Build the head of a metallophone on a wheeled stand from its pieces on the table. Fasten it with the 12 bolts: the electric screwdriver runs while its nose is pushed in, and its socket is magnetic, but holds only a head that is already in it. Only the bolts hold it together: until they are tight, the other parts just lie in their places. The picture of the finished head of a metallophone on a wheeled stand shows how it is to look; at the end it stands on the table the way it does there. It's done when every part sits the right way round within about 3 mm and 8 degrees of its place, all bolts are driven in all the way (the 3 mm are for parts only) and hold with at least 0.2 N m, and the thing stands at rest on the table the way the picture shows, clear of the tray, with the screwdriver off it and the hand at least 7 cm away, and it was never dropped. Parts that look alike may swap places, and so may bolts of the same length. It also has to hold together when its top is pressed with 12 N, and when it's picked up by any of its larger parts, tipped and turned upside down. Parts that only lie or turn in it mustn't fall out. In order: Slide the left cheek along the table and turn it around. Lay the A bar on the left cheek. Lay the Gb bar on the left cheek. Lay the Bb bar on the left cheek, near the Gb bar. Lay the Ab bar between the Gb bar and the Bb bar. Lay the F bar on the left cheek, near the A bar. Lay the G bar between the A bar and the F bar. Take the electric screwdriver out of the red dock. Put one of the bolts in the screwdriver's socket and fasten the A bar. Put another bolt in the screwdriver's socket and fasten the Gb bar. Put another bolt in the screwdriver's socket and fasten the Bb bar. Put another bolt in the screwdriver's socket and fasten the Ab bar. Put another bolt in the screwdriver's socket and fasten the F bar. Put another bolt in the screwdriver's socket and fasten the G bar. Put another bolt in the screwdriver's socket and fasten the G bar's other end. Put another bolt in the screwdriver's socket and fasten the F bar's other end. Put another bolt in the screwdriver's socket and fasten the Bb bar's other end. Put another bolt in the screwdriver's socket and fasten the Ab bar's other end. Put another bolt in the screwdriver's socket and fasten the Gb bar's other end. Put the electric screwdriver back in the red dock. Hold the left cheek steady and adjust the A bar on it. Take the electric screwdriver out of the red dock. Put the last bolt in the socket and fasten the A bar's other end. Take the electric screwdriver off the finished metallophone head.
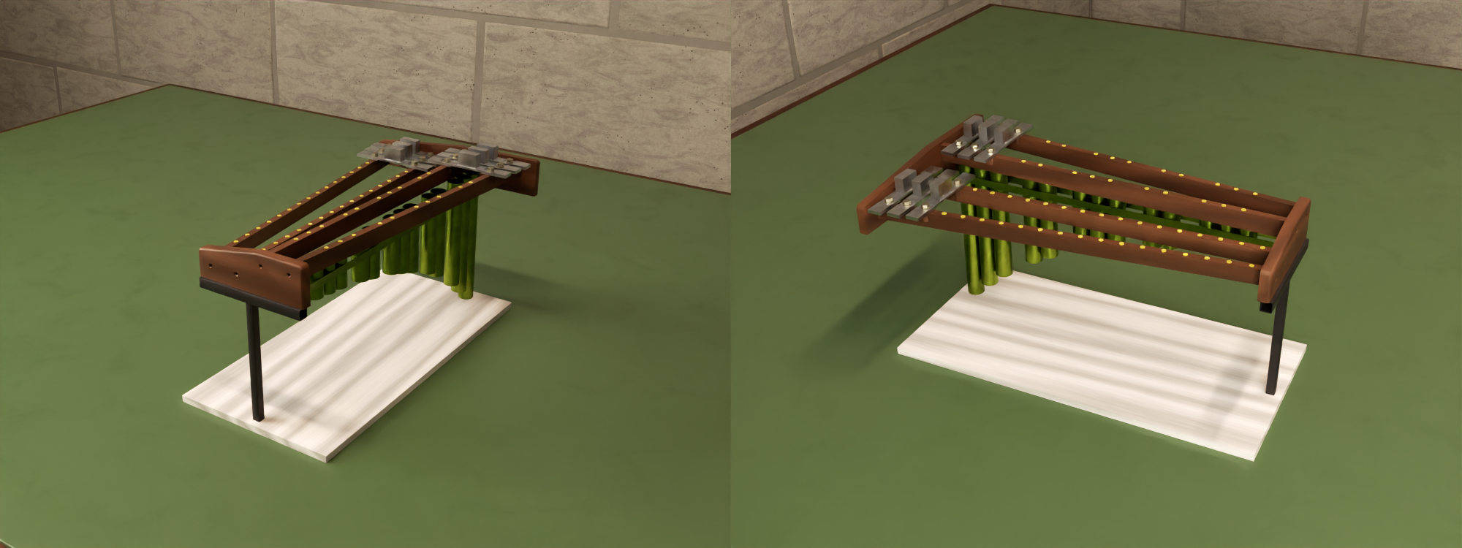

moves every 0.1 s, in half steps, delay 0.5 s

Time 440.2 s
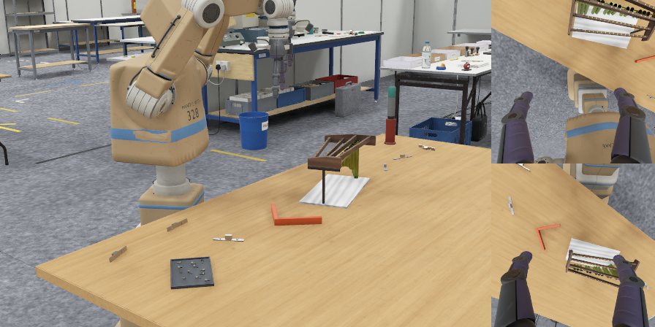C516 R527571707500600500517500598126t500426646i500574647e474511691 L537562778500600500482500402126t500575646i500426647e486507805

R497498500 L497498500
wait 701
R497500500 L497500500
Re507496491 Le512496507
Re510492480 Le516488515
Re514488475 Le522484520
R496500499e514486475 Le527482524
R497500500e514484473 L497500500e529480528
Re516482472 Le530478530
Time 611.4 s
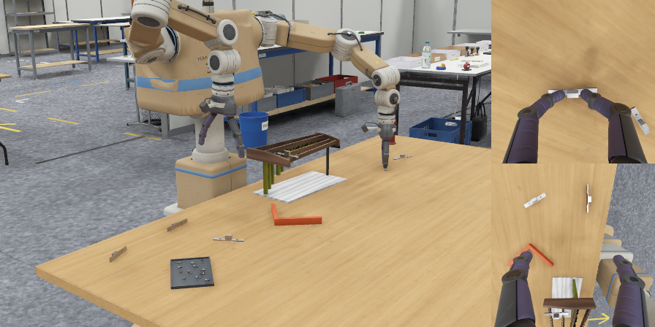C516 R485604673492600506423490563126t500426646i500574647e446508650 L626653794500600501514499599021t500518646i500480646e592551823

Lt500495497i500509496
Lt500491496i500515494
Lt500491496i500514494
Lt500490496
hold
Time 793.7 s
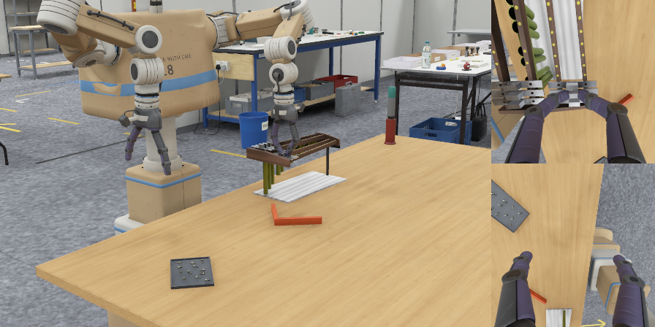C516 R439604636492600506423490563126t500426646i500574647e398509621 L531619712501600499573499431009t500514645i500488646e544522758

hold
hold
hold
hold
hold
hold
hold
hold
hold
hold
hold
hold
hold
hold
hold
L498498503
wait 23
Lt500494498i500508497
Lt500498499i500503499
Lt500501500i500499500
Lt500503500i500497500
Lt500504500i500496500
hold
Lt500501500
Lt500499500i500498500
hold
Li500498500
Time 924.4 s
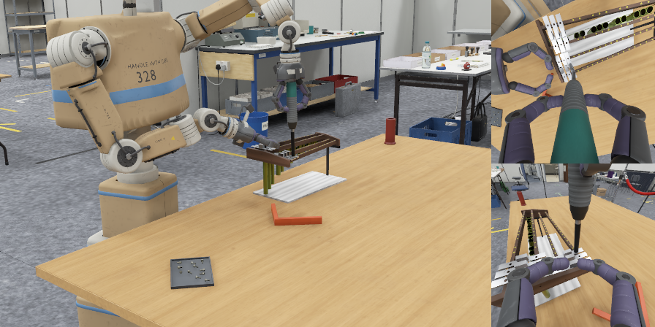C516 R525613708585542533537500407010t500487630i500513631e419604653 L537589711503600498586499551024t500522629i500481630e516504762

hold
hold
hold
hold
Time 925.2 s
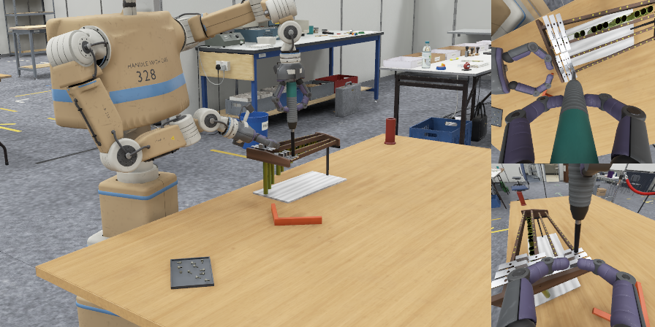C516 R525613708585542533537500407010t500487630i500513631e419603653 L537589711502600498586499551024t500522629i500481629e520513762

L498514503502500501500
L500504503505500504500
L505498506504500505500e493488489
L510498513495500509500e497488510
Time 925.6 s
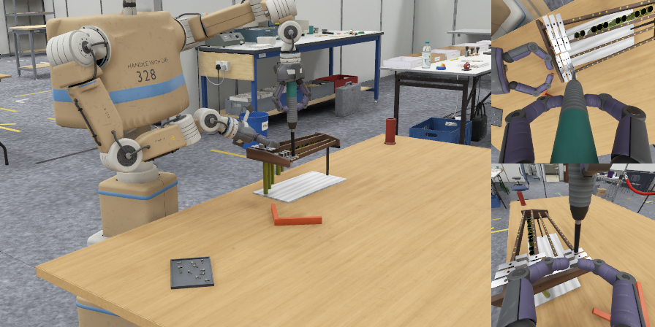C516 R525613708585542533537500407010t500487630i500513631e419603653 L537589711502600498586499551024t500522629i500481629e520513762

L513500523489500514500e504494531
L518504529484500518500e508502542
L524506531480500520500e510506543
L525510530480500520500e507510536
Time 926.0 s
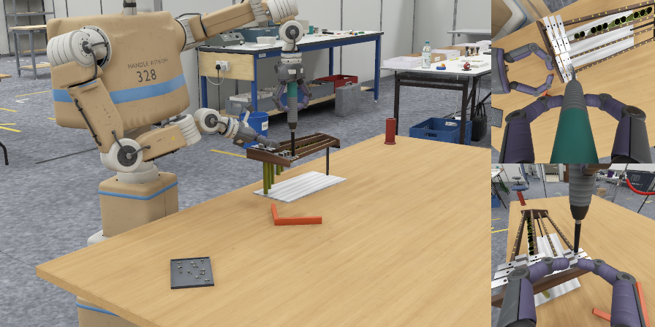C516 R525613708585542533537500407010t500487630i500513631e419603653 L538589711500600499586500551024t500521629i500481630e519512761

L522510527481500521500
L517510523484500518500
L512508520487500513500i500521488
L506502512
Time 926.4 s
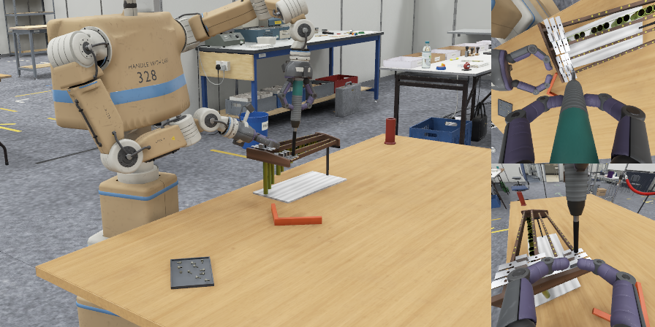C516 R525613708585542533537500407010t500487630i500513631e419604653 L542589715488599487585516550024t500521630i500481630e520511770

L501492506
L498484503
L500474503
L502464507
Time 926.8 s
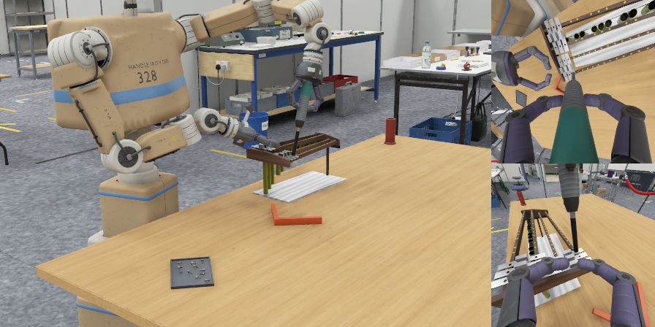C516 R525613708585542533537500407010t500487630i500513631e419604653 L546590720476594475582533547024t500521630i500481630e521514775

L502464507
L500478503
hold
hold
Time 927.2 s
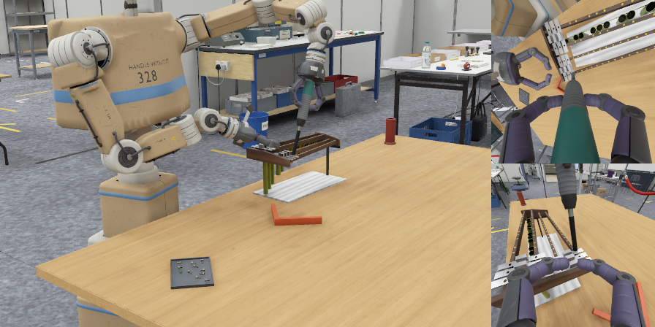C516 R525613708585542533537500407010t500487630i500513631e419604653 L547588721476594475582534547024t500521630i500481630e521512775

hold
hold
hold
hold
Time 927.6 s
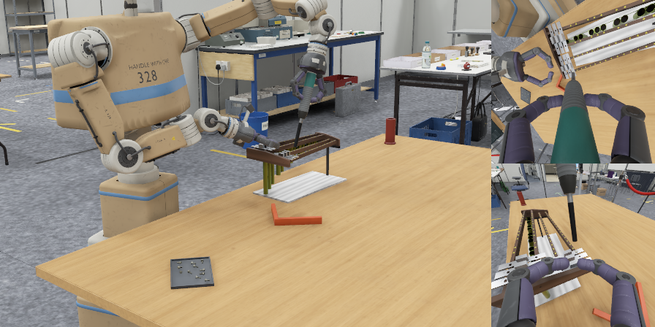C516 R525613708585542533537500407010t500487630i500513631e419604653 L548584722476594475582534547024t500521630i500481630e520510774

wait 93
L494494501
R488492480489492494500e502498468 L478486503506496495500e494484511
R476484453476478489500 L452472506517490488500e485462526
R466484426463466482500 L431458507526486480500e476444524
R458490407456458479500 L420450509530482475500e465428506
R456494400453454479500 L428454508528484476500e459428488
R455496394453452482500 L440462509525486481500
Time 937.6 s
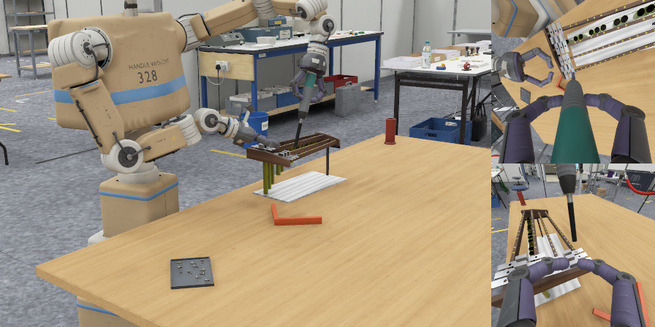C516 R524613707584542534539496408010t500487630i500513631e419604651 L547583722477594476582532548024t500521630i500481630e520509775

R456496393454452484500 L464476507516490489500
R457496396457454487500 L485488503
R457496399456454489500 L496494502502500501500
R459496403456454491500
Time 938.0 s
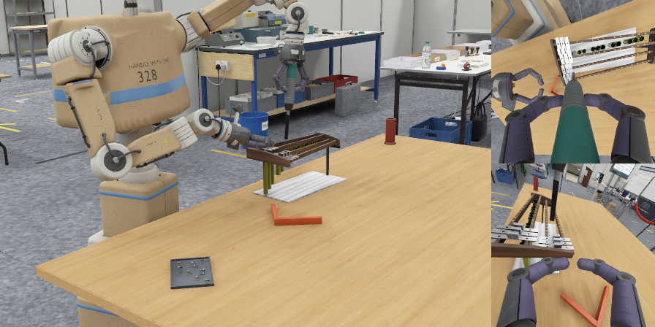C516 R515611687579542545561460431010t500486630i500513631e415601627 L532574725497600496578505562023t500521630i500481630e513495779

R458496401459456494500
R453496400460458497500 L496496502
R452494399461458498500
R453494400462460501500
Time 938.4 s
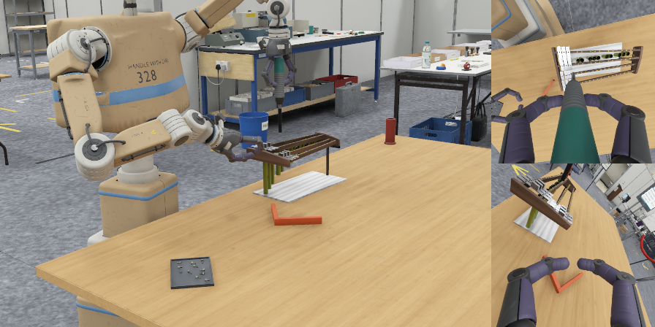C516 R507611668569549554571439465010t500487630i500513631e412588603 L529572725500600500576500565023t500521630i500481630e510492777

R455494402464462505500
R457494406465464506500e509430469
R456496403465464509500e510420470
R456496403467468510500e512418474
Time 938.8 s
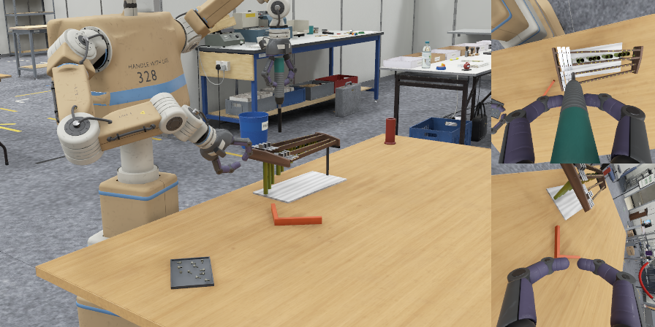C516 R496611645552565556572432511010t500487630i500513631e410574589 L529572725500600500576500565023t500521630i500481630e510491777

R456496403469472511500e513422483
R456494403469474514500e517426488
R458494404472476516500e522430494
R456496403474480518500e524438498
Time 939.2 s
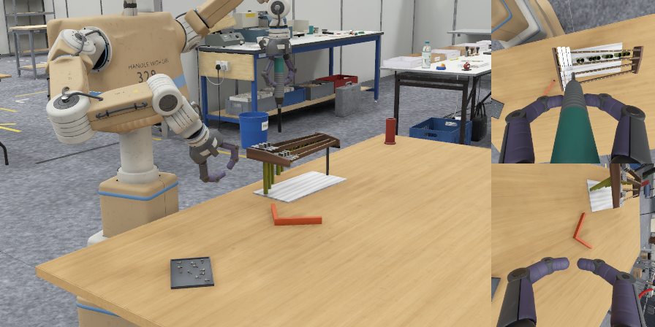C516 R488611627538578550568440542010t500487630i500513631e409559582 L529572725500600500576500565023t500521630i500481630e510492777

R458502404474482518500e528442504
R457514409475484519500e534452509
R470542431478488521500e547472514 Le496500495
R483578457478492521500e562496521
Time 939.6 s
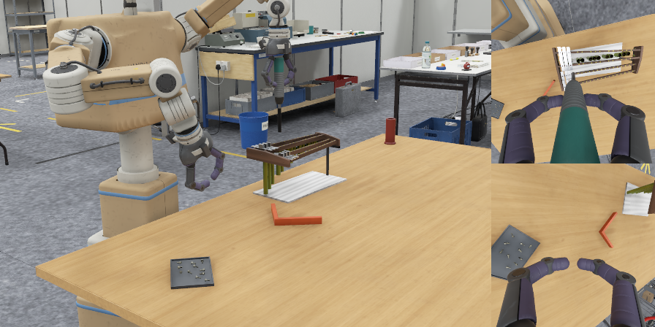C516 R479611605522590538562457565010t500487630i500513631e411544579 L529572725500600500576500565023t500521630i500481630e510492777

R492600478481496521500
R499602494484498518500
R499602502487500517500
R501598506488502516500
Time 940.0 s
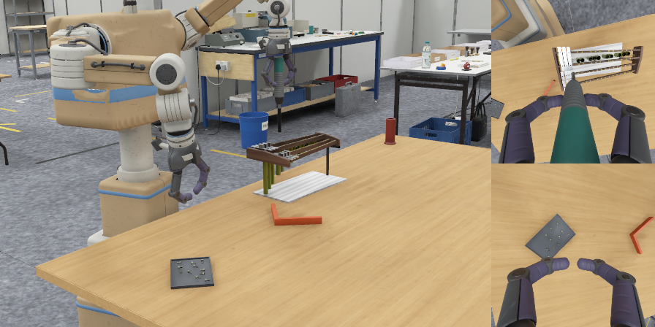C516 R471615586506596526558475577010t500487630i500513631e416534580 L529572725500600500576500565023t500521630i500481630e511490777

R501586506490504513500
R501566506494504508500
R501540506
R499516504
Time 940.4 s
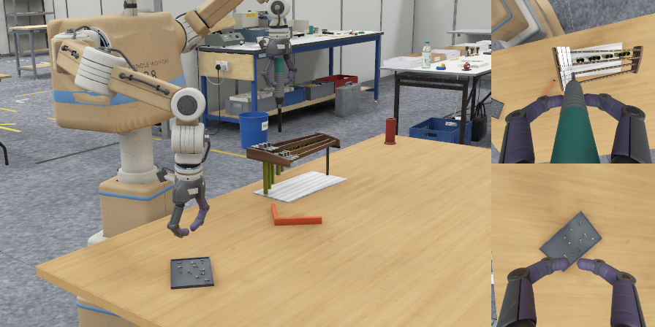C516 R470637583492598516559492580010t500487630i500513631e429542586 L529572725500600500576500565023t500521630i500481630e510491777

hold
hold
hold
hold
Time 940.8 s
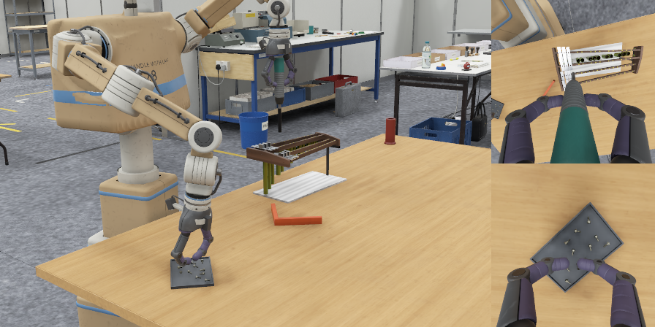C516 R470652583485598512561500579010t500487630i500513631e439553595 L529572725500600500576500565023t500521630i500481630e510491777

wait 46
R496498505500502500500
R494506505500514500500
R488516506500526500500
R486522505500522500500
R492520504500510500500
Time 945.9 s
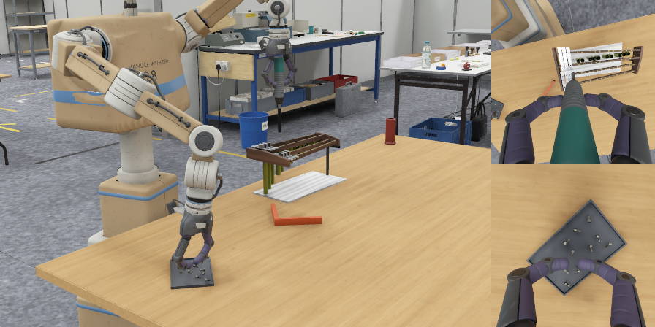C516 R470653583486598512561500579010t500487630i500513631e439553595 L529572725500600500576500565023t500521630i500481630e510491777

R495512504
hold
hold
Rt500505501i500496501
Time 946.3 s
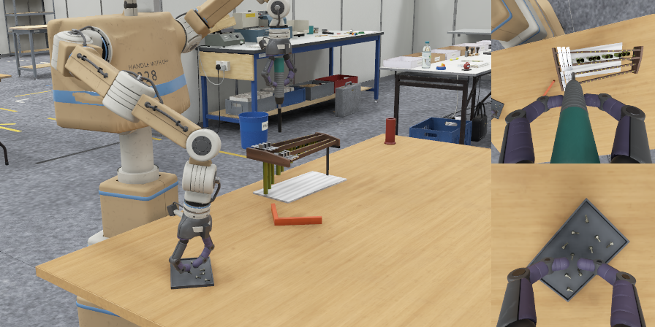C516 R469657584487598514571500570010t500487630i500513631e438556595 L529572725500600500576500565023t500521630i500481630e510491777

hold
Rt500505501i500496501
Rt500503500i500495500
Rt500503500i500495500
Rt500500499i500498499
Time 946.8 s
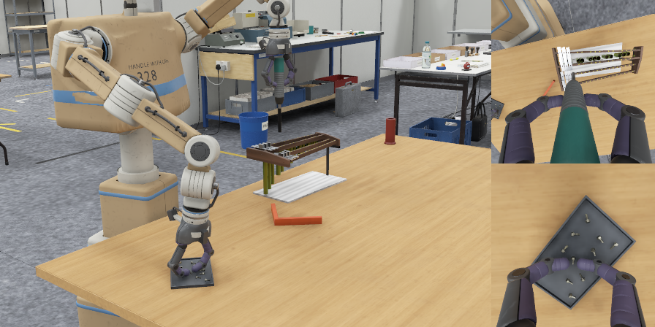C516 R469658584487598514571500570010t500487629i500513630e438557596 L529572725500600500576500565023t500521630i500481630e510491777

Rt500502498i500495497
Rt500505497i500491495
Rt500505497i500491495
hold
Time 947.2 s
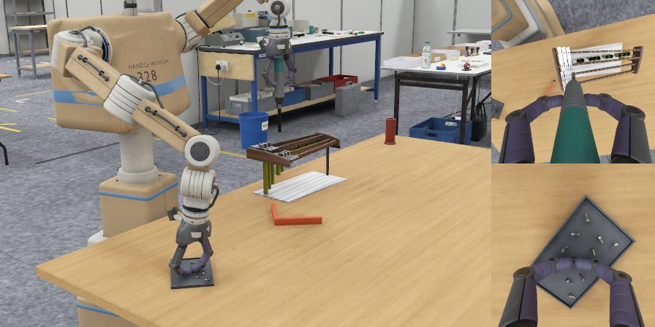C516 R469658584487598514571500570000t500493630i500508630e438557596 L529572725500600500576500565023t500521630i500481630e510491777

Rt500505497
hold
hold
hold
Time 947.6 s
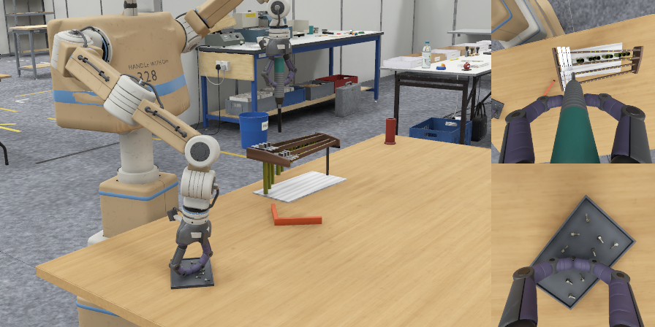C516 R469658584487598514571500570000t500493629i500507630e438557596 L529572725500600500576500565023t500521630i500481630e510491777

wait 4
R496496505 L496496499
R497474510501500498500 L481500482
R501452518504502498500 L461506459
R507450531510502497500 L442510437
R511466544516504495500 L434512426
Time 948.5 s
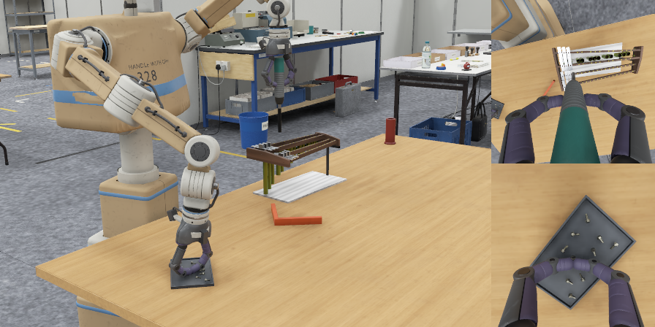C516 R469658584487598514571500570000t500493629i500507630e438557596 L529572725500600500576500565023t500521630i500481630e510491777

R515478552519504495500 L434516426
R517484556519506495500 L437520431e488510427
R517484556519506495500 L457526451
R514484557522506494500 L475532473
